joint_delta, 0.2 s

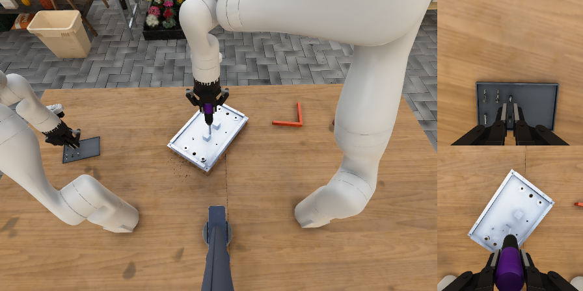R joints 44 24 -6 87 3 68 -51, 369 22 245, 1 1 -100, 0 -100 -1, 31. L joints -44 35 -3 116 4 29 23, 356 585 44, 0 0 -100, 25 -97 0, 8. Camera -94 -2 808, 49 -1 -87, -2 -100 0

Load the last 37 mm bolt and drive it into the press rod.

R499503500508500489500470 L500500500500500500500501
